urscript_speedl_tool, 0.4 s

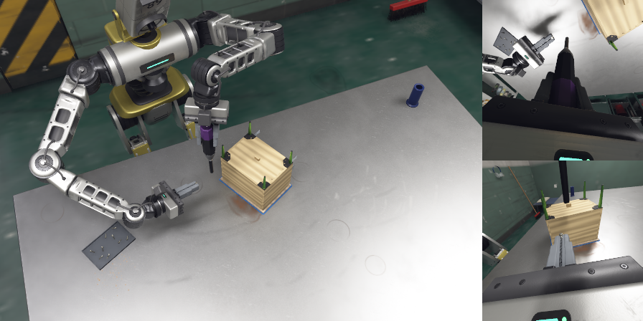R -159 1225 749, 78 19 60, 62 -9 -78, 2. L -102 1012 767, -4 95 -30, 99 0 -12, 34. Base. Camera 2148, -1 82 57, 100 1 0

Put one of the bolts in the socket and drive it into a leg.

speedl(in_tool([0.045, 0.022, 0.110, -0.23, 0.20, 0.25]), a=5) # right
rq_move(255) # right
speedl(in_tool([0.000, 0.000, 0.000, 0.00, 0.00, 0.00]), a=5) # left
rq_move(200) # left
set_base([0.000, 0.000, 0.000])
